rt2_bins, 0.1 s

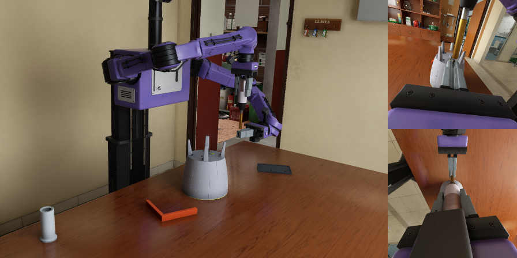R 499 36 368, 0 -1 -100, 100 2 0, 35. L 500 40 196, -17 -99 0, -99 17 0, 3. Base. Camera 1288 -1297 619, -59 77 -26, 79 62 4

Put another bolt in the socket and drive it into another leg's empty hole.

0 128 128 128 128 128 128 188 128 128 128 128 128 128 241 128 128 128
